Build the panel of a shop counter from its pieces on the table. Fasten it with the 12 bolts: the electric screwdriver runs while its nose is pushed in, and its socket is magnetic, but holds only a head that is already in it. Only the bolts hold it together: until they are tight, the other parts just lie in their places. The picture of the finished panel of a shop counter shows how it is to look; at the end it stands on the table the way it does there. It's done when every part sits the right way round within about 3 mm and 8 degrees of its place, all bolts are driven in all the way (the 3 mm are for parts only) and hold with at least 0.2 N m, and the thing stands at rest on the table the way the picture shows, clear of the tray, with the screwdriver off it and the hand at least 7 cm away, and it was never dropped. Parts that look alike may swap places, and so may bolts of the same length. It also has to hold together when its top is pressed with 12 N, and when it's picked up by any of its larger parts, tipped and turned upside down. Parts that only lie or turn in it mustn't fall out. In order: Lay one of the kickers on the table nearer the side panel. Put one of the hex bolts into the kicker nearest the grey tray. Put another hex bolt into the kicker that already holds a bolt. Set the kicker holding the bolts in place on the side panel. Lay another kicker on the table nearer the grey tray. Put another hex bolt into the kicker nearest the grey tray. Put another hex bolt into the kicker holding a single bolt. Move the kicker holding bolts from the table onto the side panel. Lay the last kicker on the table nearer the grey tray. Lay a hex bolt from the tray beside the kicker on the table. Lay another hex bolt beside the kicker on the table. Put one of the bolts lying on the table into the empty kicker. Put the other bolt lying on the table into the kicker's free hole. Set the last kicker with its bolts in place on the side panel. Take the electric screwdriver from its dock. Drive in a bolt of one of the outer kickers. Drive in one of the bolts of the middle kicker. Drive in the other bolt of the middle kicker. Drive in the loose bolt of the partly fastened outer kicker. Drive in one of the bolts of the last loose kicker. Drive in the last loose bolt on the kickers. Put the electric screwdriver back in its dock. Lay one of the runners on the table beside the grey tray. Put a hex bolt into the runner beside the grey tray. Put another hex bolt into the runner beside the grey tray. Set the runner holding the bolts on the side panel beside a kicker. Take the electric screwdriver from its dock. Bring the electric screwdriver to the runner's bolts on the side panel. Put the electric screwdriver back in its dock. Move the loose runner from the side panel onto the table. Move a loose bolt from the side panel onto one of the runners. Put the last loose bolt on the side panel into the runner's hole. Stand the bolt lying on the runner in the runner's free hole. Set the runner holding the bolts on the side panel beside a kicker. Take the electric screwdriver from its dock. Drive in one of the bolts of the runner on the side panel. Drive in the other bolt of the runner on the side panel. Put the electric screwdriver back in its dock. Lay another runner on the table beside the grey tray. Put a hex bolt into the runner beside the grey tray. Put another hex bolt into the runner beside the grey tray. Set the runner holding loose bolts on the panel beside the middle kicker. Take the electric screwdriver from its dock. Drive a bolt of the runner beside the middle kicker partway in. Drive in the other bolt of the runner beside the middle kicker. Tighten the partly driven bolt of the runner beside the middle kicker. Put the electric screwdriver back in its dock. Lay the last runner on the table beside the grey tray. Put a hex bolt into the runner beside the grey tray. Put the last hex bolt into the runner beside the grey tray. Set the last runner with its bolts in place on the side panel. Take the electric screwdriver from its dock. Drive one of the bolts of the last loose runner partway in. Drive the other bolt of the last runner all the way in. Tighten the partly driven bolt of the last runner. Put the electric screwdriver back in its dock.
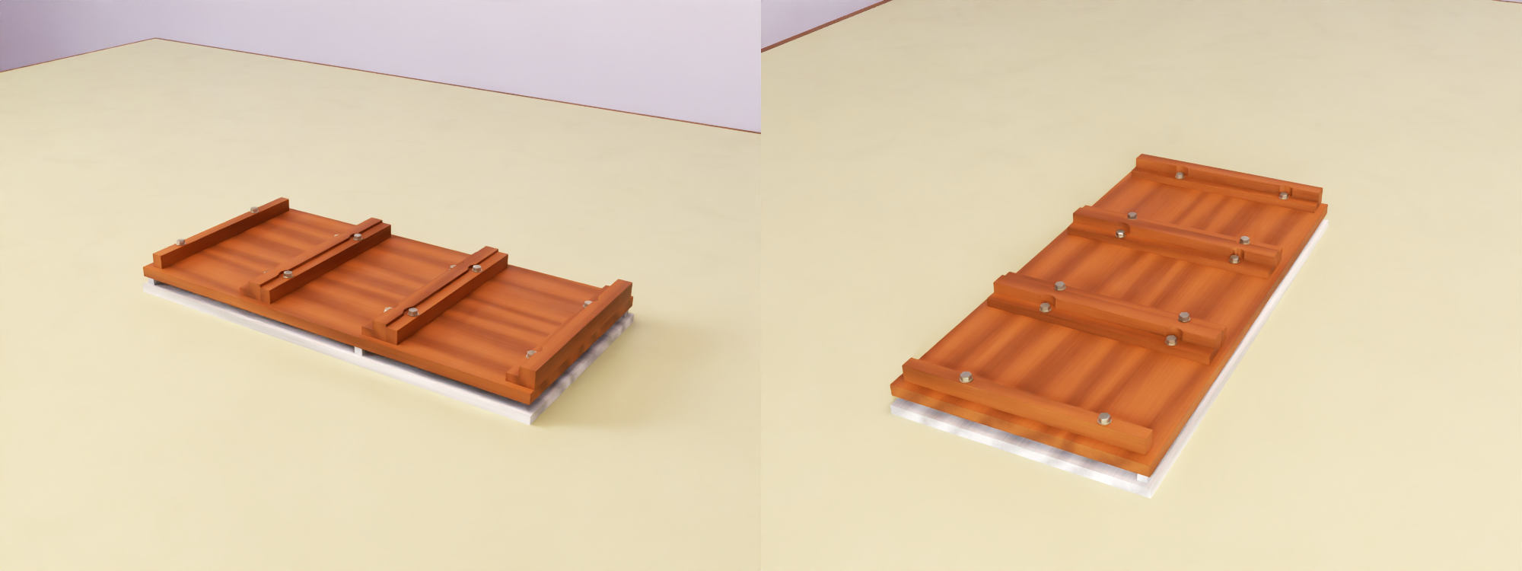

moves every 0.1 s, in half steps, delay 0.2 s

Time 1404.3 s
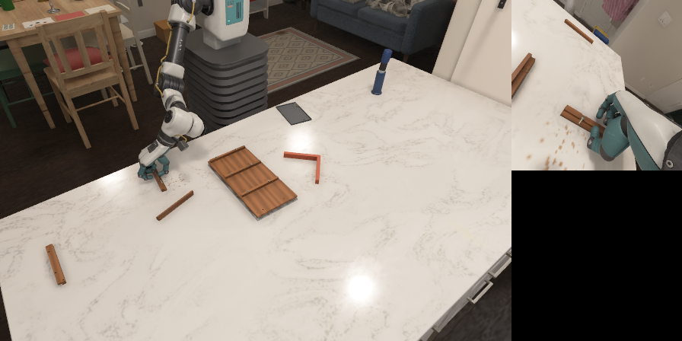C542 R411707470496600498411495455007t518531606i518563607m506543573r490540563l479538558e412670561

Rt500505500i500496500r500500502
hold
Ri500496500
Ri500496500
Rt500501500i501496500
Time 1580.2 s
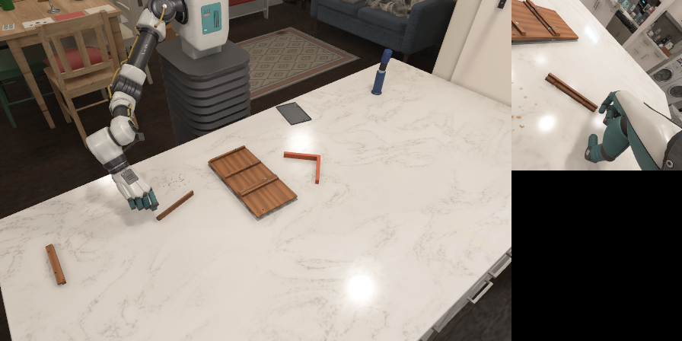C542 R417700433500600499577499436027t516518607i516576608m506544574r490540566l479539559e386657526

R581506513496500497500
R561508509
R533514505
R512516503
R502512504
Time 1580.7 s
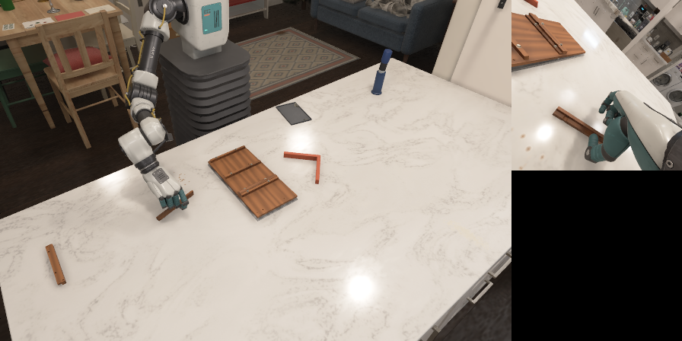C542 R437703435503600497577496436027t516518607i516576608m506544574r490540566l479539559e397663528

R502508504
R506502499
R509498496
R509494496
R509494496
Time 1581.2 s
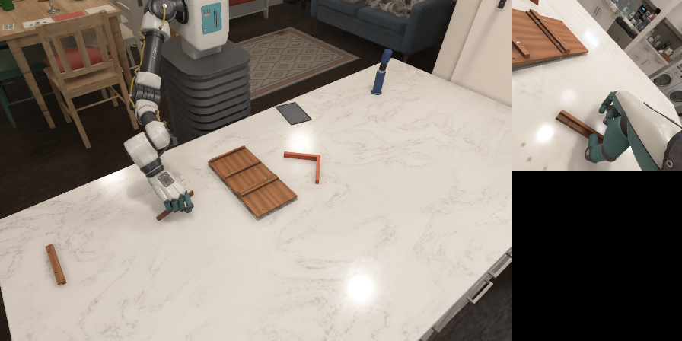C542 R438706435503600497577496436027t516518607i516576608m506544574r490540566l479539559e399663527

R508494494
R508496494
R507496497
R507496497
R507496497
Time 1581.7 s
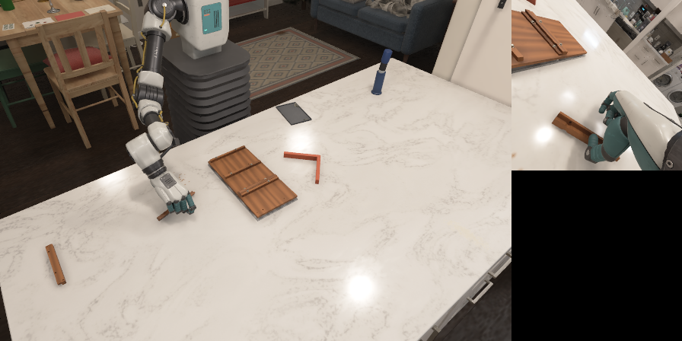C542 R440706433503600497577496436027t516518607i516576608m506544574r490540566l479539559e402662526

R508494494
R509494496t500499500
R509490496499500498500
R506484499
R503480501
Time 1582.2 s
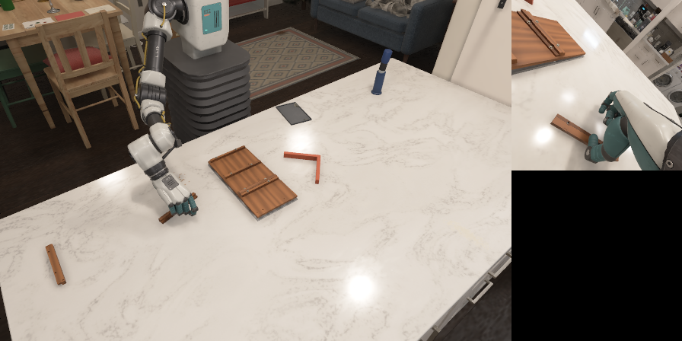C542 R442705431503600497577496436028t516517607i516576608m506544574r490540566l479539559e405661524

R499480503
R493482503t501508500i501495500
R483482501501500502500t501510500
R466484498t501508500i501495500
R446484494502500504500t500500499i500495500
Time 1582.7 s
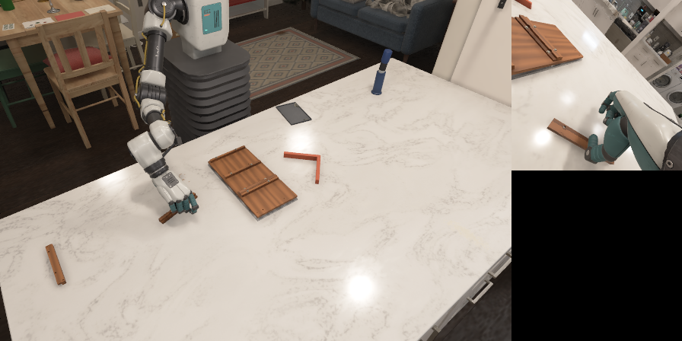C542 R442702431503600497577495436023t516521607i516574608m506544574r490540566l479539559e404660524

R430488491504500505500t500498500i500495500
R429492489504500505500
R439496487t500503500
R458496491501500502500t500502499i500497499
R473496495501500502500t500506498i501494497m500500497r500501498l500500498
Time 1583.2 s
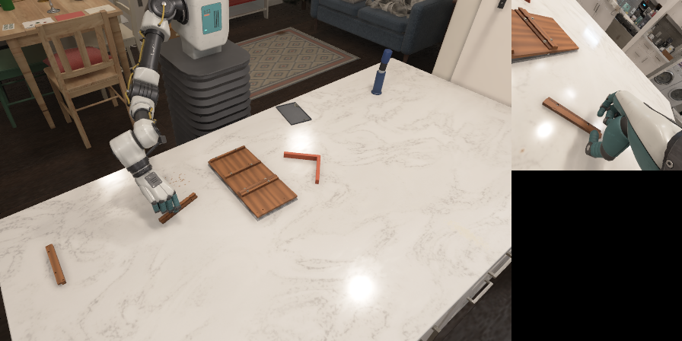C542 R427700428500600499577500436017t517524607i517567608m506544574r490540566l479539559e398655521

Rt501508497i502491496r501500497
Rt501501501i500502501m500500501r500500501l500500501
Rt500498502m500500502r500500502
R500496504
hold
